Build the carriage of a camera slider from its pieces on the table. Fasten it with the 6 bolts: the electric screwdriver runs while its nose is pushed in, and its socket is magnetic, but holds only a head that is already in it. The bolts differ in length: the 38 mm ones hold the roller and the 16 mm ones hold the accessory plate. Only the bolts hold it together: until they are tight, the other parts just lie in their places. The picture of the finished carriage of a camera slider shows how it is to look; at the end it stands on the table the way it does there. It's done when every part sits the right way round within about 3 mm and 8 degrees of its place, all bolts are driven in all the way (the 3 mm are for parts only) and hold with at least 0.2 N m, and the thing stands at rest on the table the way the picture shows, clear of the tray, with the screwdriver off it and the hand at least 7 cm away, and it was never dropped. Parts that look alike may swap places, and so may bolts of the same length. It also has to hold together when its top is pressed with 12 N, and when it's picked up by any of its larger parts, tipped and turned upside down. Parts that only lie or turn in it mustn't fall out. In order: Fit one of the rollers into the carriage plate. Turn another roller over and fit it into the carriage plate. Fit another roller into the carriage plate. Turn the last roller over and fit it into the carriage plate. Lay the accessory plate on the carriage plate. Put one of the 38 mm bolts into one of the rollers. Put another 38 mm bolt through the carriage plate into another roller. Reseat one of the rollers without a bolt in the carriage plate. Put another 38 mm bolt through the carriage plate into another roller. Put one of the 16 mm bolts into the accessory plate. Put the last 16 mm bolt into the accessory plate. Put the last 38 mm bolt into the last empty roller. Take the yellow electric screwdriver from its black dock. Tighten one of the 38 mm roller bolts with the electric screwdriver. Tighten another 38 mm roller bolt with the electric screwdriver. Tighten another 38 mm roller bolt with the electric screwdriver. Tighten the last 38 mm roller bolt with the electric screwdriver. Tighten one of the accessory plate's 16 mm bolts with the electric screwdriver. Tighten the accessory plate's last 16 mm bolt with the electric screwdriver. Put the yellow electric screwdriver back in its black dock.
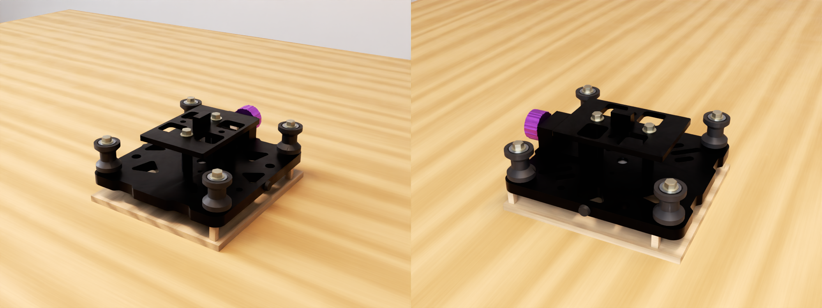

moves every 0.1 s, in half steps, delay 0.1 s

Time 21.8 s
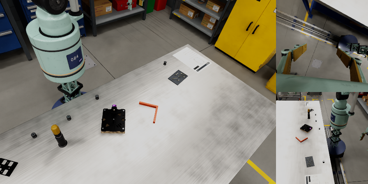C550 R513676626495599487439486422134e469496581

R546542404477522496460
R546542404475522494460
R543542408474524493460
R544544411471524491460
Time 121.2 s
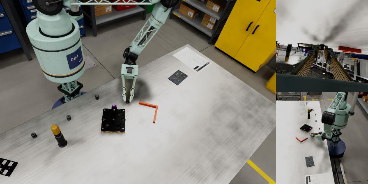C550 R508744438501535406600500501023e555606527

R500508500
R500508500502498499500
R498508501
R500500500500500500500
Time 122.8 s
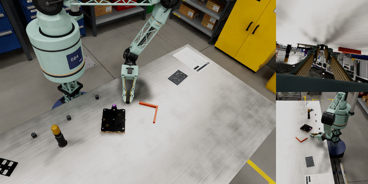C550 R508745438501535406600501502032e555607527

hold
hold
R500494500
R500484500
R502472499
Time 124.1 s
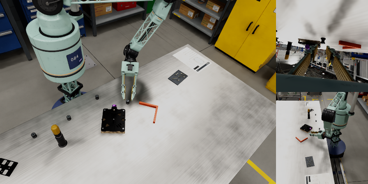C550 R508738438501535407600501502041e555599526

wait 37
R500498500
R503482501
R503466501
R501486502
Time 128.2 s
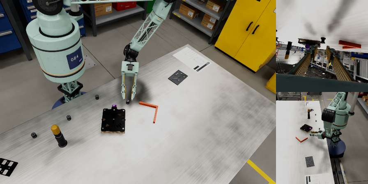C550 R508736438502535406600501502041e555598527

R499524503
R501534502
hold
hold
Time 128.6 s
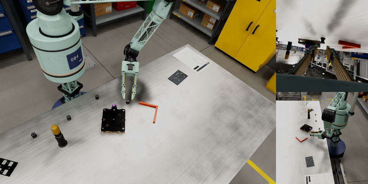C550 R508738438501535406600501502041e555599527

hold
hold
hold
hold
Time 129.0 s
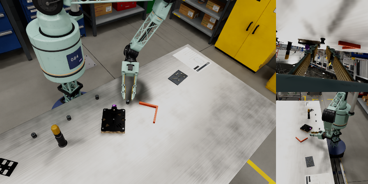C550 R508738438501535406600501502041e555599527

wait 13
R500502500
R497506499
R499510496
R500510496
R501510497
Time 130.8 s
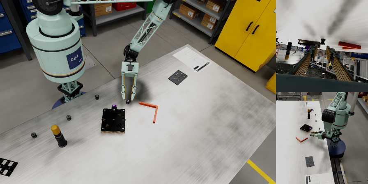C550 R508739438501535406600501502041e555601527

R500510500
R501512502
R501512502
R498512501
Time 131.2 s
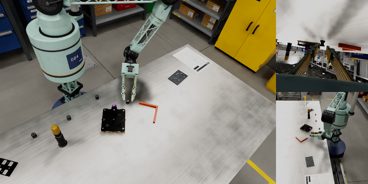C550 R508741438501535406600501502041e555603527

R500510500
R500510500
R500510500
R500512500
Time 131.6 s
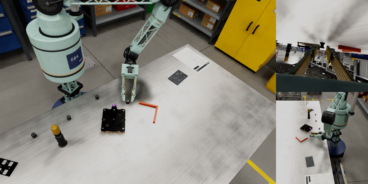C550 R508743438501535406600501502041e555605527

R500514500
R500514500
R500512500
R500500500
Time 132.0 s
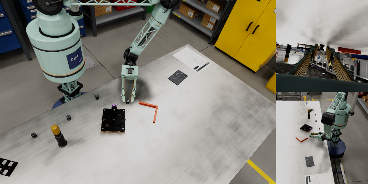C550 R508746438501535406600501502041e555608527

hold
hold
hold
hold
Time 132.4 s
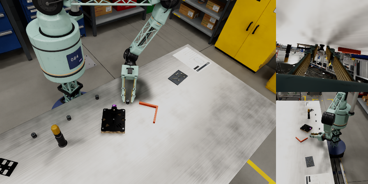C550 R508746438502535406600501502040e555608527

hold
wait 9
R500498500500500500490
R500498500500500500490
R500498500500500500470
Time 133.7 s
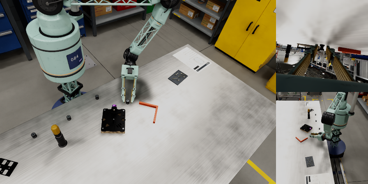C550 R508745438502535406600501502036e555607527

hold
hold
hold
hold
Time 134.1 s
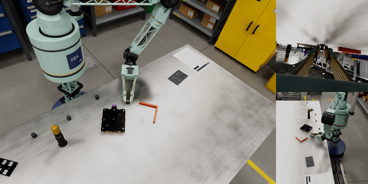C550 R508745438501535406600501502023e555607527

R500492500
R500480500
R500466500
R500456500
R498464501
